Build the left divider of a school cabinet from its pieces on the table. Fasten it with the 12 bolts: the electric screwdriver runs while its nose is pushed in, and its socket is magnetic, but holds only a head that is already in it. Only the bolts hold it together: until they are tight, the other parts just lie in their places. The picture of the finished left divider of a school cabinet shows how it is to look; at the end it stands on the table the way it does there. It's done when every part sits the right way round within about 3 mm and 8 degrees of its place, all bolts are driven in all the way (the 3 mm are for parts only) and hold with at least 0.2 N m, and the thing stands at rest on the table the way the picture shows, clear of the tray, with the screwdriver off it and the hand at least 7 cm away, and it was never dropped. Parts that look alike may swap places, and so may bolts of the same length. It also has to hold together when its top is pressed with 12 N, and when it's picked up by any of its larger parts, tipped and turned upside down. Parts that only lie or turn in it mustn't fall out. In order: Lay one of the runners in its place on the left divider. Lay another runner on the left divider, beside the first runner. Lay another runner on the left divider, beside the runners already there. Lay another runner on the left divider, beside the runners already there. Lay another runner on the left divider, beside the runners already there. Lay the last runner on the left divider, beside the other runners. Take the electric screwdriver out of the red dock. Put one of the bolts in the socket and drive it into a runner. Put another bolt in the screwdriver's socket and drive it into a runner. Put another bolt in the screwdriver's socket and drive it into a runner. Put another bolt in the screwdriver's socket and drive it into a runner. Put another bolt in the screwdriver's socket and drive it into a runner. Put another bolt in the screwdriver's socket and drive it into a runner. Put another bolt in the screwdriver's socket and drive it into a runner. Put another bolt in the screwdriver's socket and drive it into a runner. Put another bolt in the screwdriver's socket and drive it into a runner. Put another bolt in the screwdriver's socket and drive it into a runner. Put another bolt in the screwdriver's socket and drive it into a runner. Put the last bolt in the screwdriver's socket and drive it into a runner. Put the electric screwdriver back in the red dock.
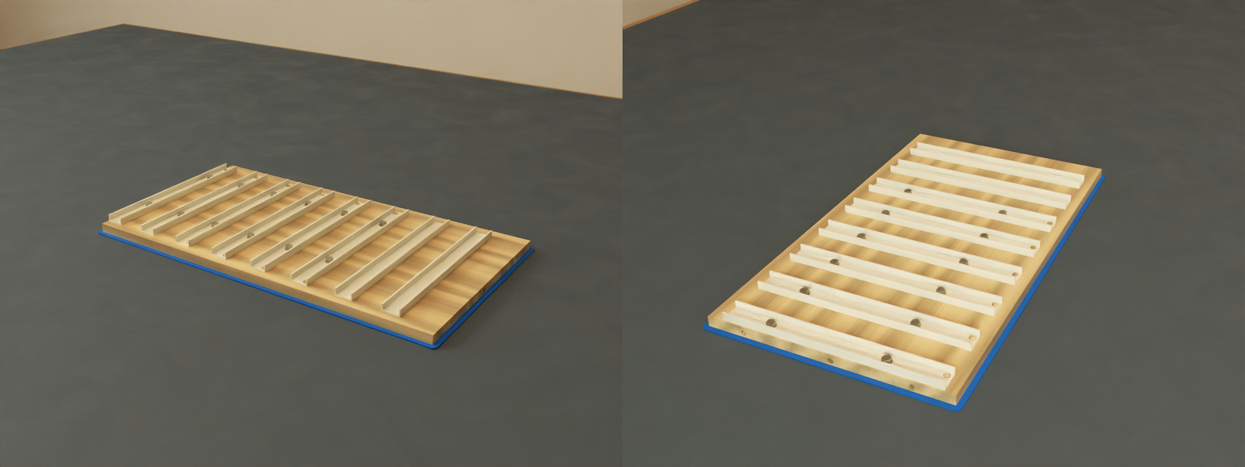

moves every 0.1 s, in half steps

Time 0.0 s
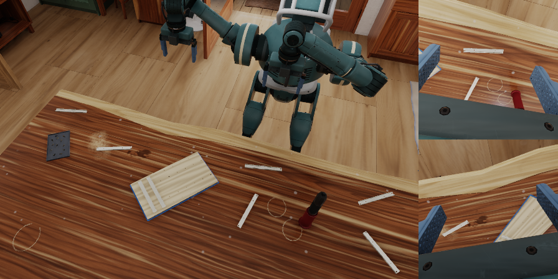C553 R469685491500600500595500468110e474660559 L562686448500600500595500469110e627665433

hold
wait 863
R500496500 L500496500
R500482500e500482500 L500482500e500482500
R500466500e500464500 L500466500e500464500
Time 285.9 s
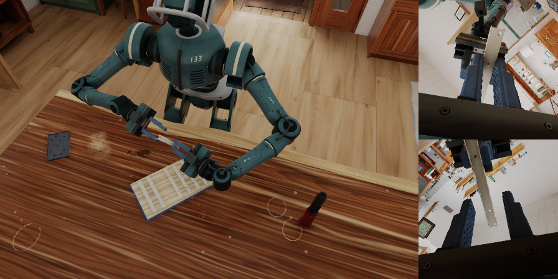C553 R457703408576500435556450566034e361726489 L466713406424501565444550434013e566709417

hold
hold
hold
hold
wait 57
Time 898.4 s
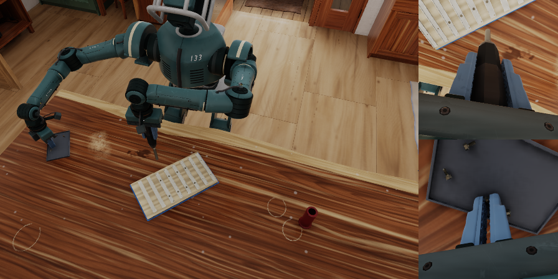C553 R323768445500600500577500436006e347705516 L443708412501600500400501506028e517665411

R501502502 L419472535498428501500
R504500503 L423474530498446501500
R507498505 L433482527500466500500
R509500504 L455498518501484502500
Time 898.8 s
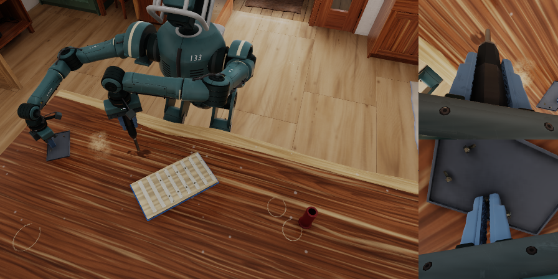C553 R324768446500600500576500436006e347705517 L426703419501600500407501464028e501660418

R508502503 L476506510
L490506503
R501502502500500500514
R501502502500500500504
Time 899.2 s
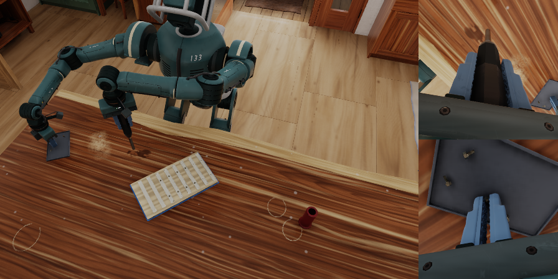C553 R324768446499600500576500436007e346705518 L423704420500600500407500462028e498661419

hold
hold
R499502498
R497502495
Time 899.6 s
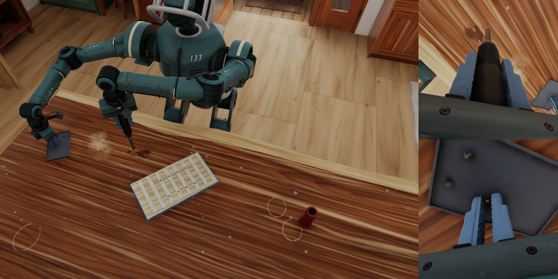C553 R325768446500600500576500436010e346705518 L423704420500600500407500463028e498661419

R494502492
R491502491
R491502491
hold
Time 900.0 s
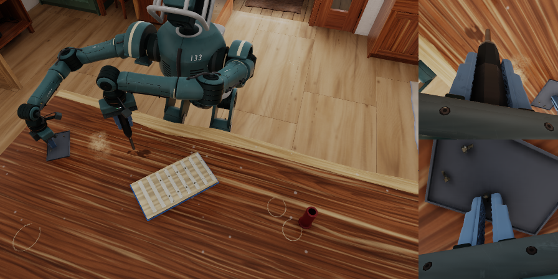C553 R323768445500600500577500436010e347705516 L423704420500600500407500463028e498661419

hold
hold
hold
hold
hold
hold
R499502498
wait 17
R499502498500500500503
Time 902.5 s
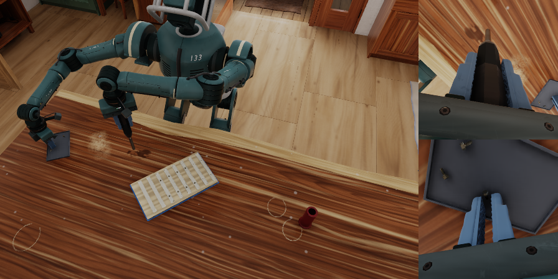C553 R323768445500600500576500436010e347705515 L423704420500600500407500463028e498661419

R500502500500500500503
R502504499500500500503
R503504501500500500495
hold
